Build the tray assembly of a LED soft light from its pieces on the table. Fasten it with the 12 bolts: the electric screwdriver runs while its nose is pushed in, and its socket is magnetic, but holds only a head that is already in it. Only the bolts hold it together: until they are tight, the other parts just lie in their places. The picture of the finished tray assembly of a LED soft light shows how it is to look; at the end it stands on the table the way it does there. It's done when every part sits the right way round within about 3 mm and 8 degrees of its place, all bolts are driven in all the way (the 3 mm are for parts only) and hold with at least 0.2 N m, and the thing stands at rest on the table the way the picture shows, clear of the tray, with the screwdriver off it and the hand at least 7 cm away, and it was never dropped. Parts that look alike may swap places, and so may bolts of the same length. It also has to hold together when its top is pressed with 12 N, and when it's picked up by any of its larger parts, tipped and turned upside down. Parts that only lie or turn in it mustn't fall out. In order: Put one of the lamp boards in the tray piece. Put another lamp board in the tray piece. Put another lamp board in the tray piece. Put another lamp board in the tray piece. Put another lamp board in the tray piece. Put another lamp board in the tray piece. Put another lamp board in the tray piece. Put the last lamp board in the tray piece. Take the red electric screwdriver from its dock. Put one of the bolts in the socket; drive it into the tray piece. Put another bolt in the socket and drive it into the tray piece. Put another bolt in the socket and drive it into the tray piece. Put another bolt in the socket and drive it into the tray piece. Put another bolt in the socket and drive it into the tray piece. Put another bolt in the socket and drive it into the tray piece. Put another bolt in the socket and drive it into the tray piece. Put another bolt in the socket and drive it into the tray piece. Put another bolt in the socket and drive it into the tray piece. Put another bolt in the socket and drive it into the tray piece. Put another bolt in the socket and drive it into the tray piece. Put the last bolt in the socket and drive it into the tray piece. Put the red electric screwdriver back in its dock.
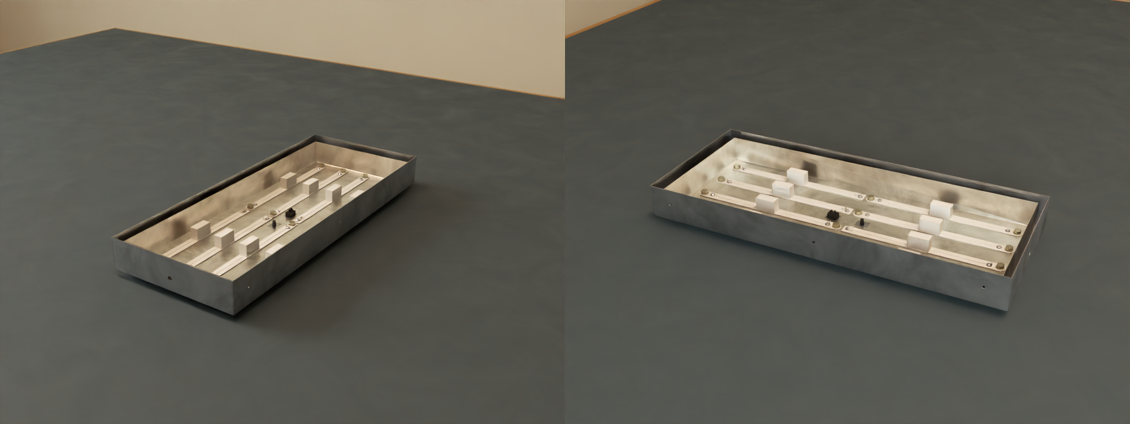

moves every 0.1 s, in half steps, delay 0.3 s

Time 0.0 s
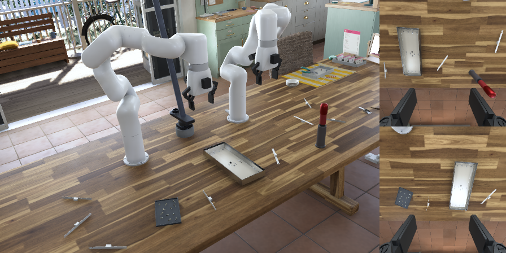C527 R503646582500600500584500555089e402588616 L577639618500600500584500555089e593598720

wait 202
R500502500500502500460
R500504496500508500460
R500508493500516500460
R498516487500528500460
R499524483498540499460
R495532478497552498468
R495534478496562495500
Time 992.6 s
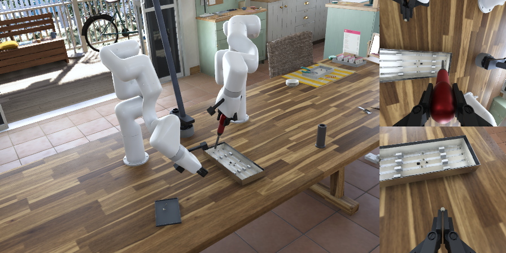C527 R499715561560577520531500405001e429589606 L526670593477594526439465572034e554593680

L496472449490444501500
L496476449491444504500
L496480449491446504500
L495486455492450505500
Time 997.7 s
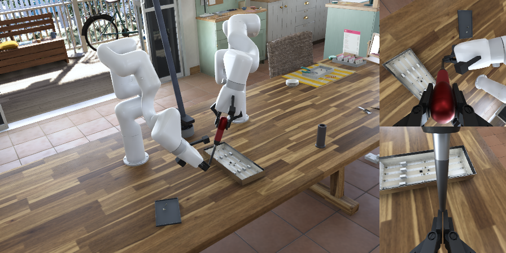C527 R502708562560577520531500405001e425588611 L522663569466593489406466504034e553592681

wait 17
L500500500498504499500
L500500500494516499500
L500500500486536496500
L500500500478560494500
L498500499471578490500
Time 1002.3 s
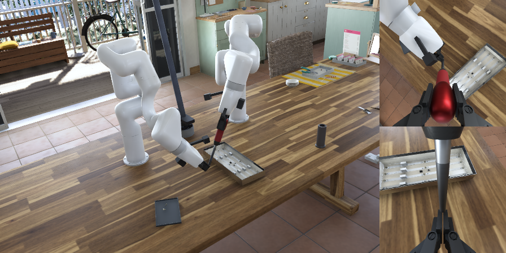C527 R502708562560577520531500405001e425588611 L522664569466593489529522593034e555592681

R494492499
R489488496502504501500
R482486491507510504500
R476484486514520508500 L503498499
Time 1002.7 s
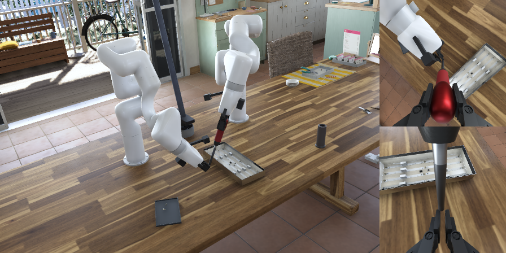C527 R501708562560577520531500405008e425587611 L522664569466593489529521593034e555592681

R470486480519528511500 L504492498
R471492478524536514500 L509486496501494498500
R473498472530546520500 L516484493508486495500
R476504474532550521500 L524486487511474493500
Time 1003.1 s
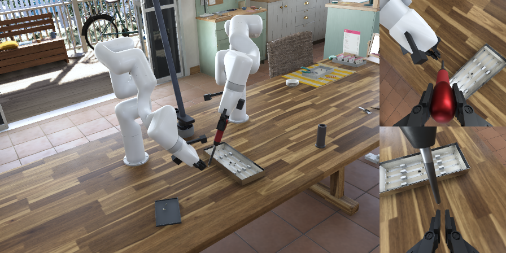C527 R497704559558579519518510402008e422587614 L522664569466593489529521593034e556592681

R476508474530550520500 L533490480516464489500
R475508476528552519500 L540494473518456485500
R476504474528552519500 L541498466518450483500
R476504474528554519500 L544504466517444480500
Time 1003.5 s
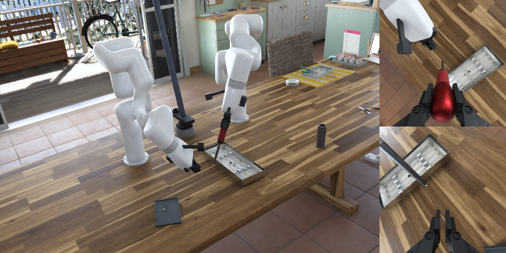C527 R491705553553583517479532407008e421587614 L527661566473596492512512599034e556594678

R478506475526554518500 L543508467514446480500
R477506472525554520500 L535512470510452483500
R474506473524554519500 L526520476508460484500
R474504473524556519500 L518530483505470487500
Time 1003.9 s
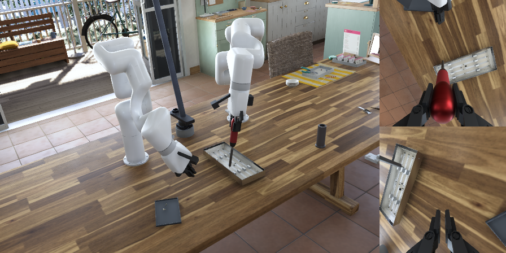C527 R486706548547587514441543432008e422587612 L537662559490599497473500596034e554600668

R475504476523556516500 L511538490501484494500
R474504473520558517500 L508542495501492498500
R474506473520558517500 L503540499
R476504474520558517500 L502530501
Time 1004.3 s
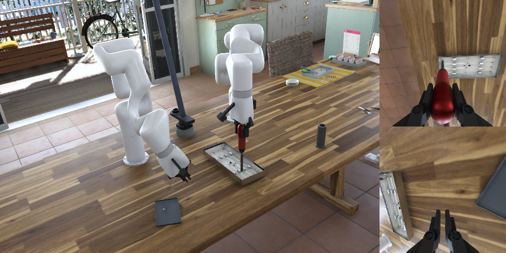C527 R481707543541590513416543466008e422587610 L541667555499600500452500588034e553604662

R474504473519558516500 L500516500
R476506474517558515500 L500506500
R476506474517558515500
R476504474517560515500
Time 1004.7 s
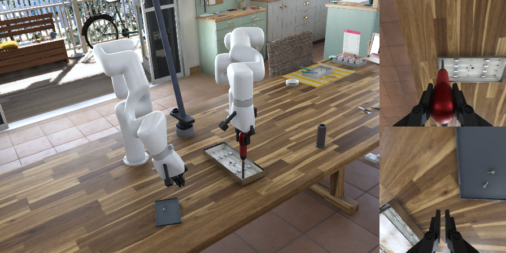C527 R475708536534594509407532517008e423588608 L542676555499600500451499587034e553605661

R476504474514562515500
R475504476512560514500
R476504474511560513500
R474504473511560513500
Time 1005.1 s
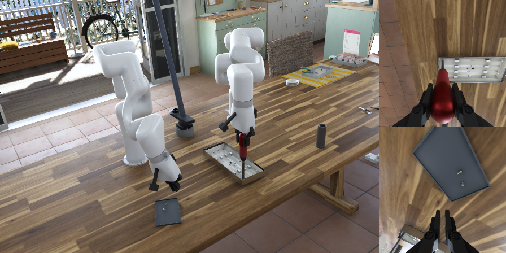C527 R469709530527596507422517560008e424588605 L542676555499600500451499587034e553605661

R476508474511560513500
R478512475507556511500
R484518481507548509500
R488522488505536508500
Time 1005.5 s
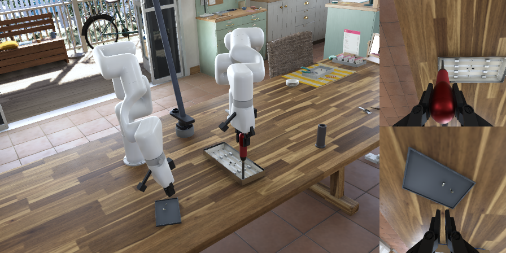C527 R464710525520598504456505589008e424589602 L542676555499600500451499587034e553605661

R492522490501524505500
R498520496501514503500
R498516499
R503508499
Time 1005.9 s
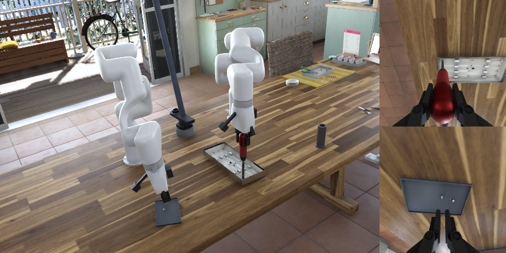C527 R461715521515599503483500598008e426590598 L542676555499600500451499587034e553605661

hold
hold
hold
hold
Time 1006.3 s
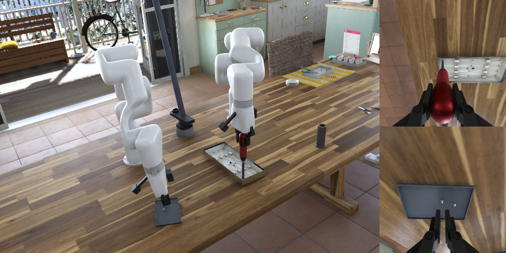C527 R461717521515599503485500599008e427591596 L542676555499600500451499587034e553605661

hold
hold
hold
hold
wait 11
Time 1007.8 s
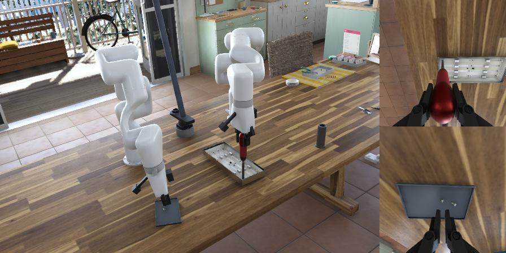C527 R461717521515599503485500599008e427591597 L542676555499600500451499587034e553605661

hold
hold
hold
hold
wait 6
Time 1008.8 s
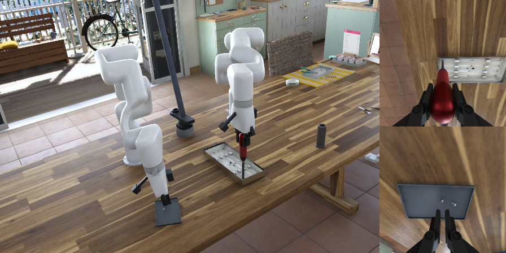C527 R461717521515599503485500599008e427591597 L542676555499600500451499587034e553605661

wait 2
R500504500
R500510500 L499498497
R502518501 L500498496
R503524499 L500500496
R503526499
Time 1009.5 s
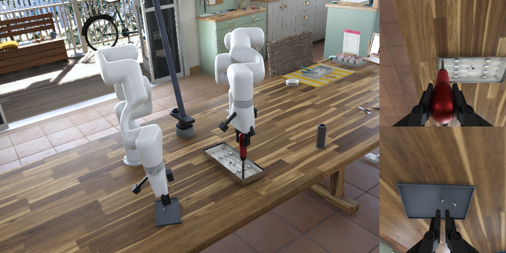C527 R461717521515599503485500599008e427591596 L542676555499600500451499587034e553605661

R501520498 L501502498
R501514498 L500504500
R500508500 L502506501
R502506501 L500504500
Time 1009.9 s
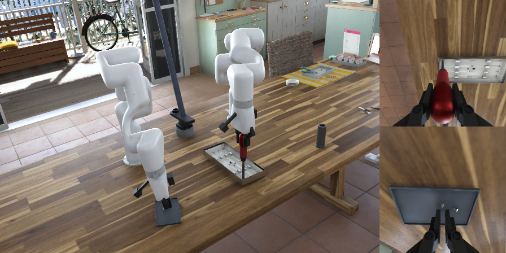C527 R462722521515599503485499599008e429593592 L542676554499600500451499587034e553605660

L501502498
hold
R502506501 L498504499498500499500
hold
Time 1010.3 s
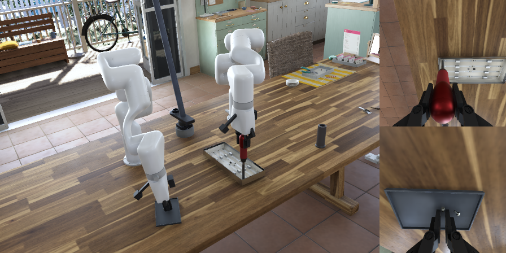C527 R462724521515599503485500599008e430593592 L542677554499600500451499587034e553606660

hold
hold
hold
hold
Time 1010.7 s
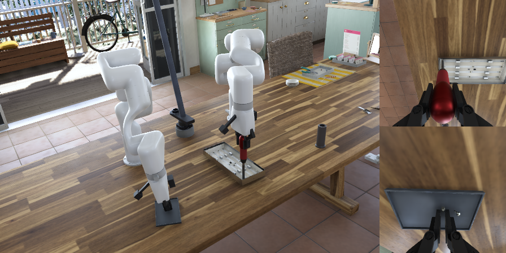C527 R462724521515599502485500599008e430593592 L541678554499600500451499587034e553606660

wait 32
R499506502 L501500503
R499506502499500497492 L500502504
L501502505
R499506502500500500500 L501502505
R499502502 L500502504
R499494502 L497502498
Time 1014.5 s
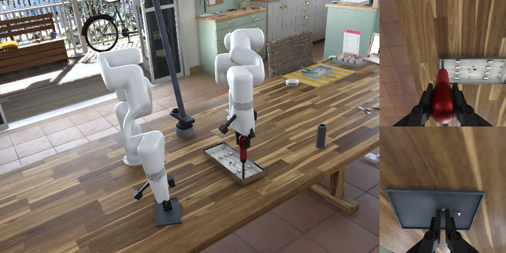C527 R462724521515599502485500599008e429593592 L541678555499600500451500587034e553605661

R501480503500496500500 L496502495
R505476503499488497500 L497502493
R509474508497478493500
R511476516497468493500 L503502499
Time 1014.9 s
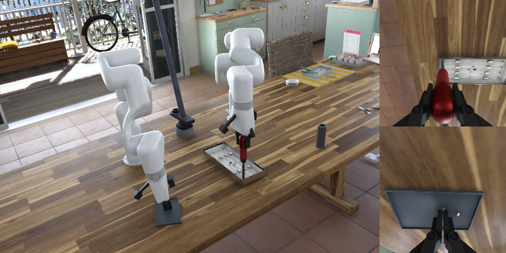C527 R461723521515599502485500599002e429592593 L541679555500600500451500587034e553605661

R517474522493456491500 L503502502
R516484528491448488500 L506502501
R518488532488442486500 L503502502
R521486536488440486500 L499502502
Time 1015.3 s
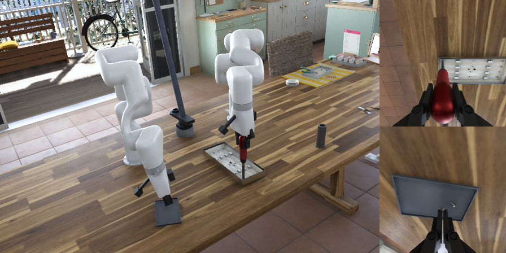C527 R464717524519598503466503594002e426590598 L541679555500600500451500587034e553605660

R521486536485440486500 L495502501
R519488535483442485500 L493502500
R522488537483440485500
R523486535481440484500
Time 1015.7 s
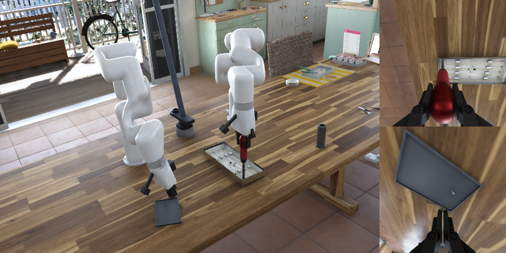C527 R467714530526596505434514573002e425589602 L542679555499600500451500587034e553605661

R523488535481442484500 L500502500
R523490535479442485500 L502502501
R523490532477442484500 L503502499
R525492529477440484500
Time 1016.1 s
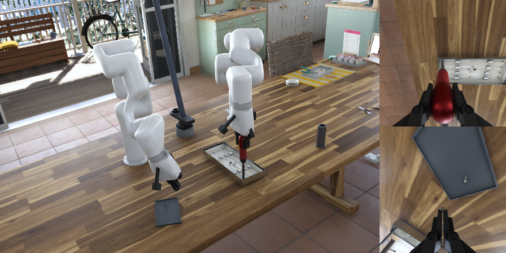C527 R472711537535594505412531535002e423588609 L541679555500600500450500587034e553605661

R524496526477442484500
R526500527475442483500
R528504526475442480500
R529506522475442480500 L500502500
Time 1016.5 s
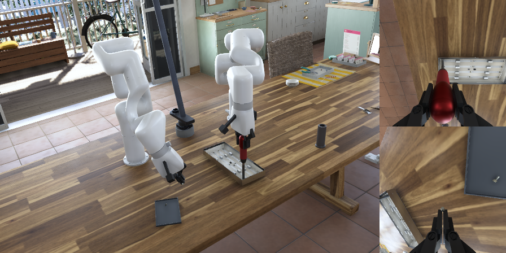C527 R478709545543590508412544483002e421587613 L542679555500600500451500587034e553605661

R530508520474442482500
R529508518472446481500
R531510519471446478500
R529514518471444478500
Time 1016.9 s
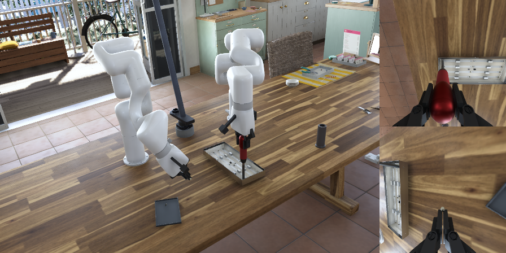C527 R484710551552585512436547440002e422587612 L541679555500600500451500587034e553605661

R530512516468446479500
R531510519467448478500
R532510521466450475500
R528510519468452476500
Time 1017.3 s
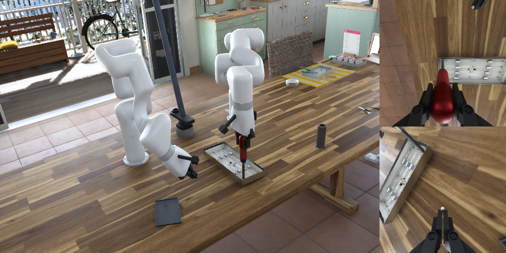C527 R490713554558579517474538411002e425588607 L541679555500600500451500587034e553605661

R524508519470458480500
R520504517472466481500
R513502513480476486500
R508500510489484491500
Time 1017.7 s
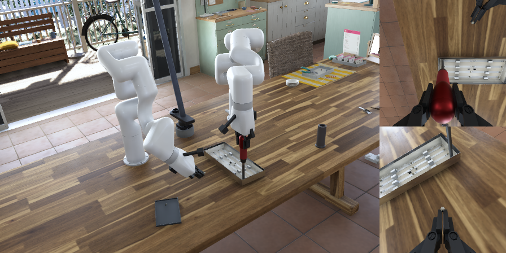C527 R497715559565573521514516402002e428589603 L541679555500600500451500587034e553605661

R505498503493492496500
R502500501
hold
hold
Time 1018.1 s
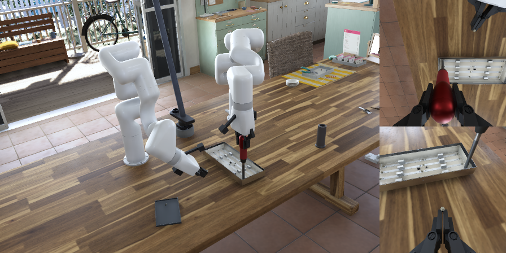C527 R500715561568570523531501405001e429590603 L541679555500600500451500587034e553605661

hold
hold
hold
hold
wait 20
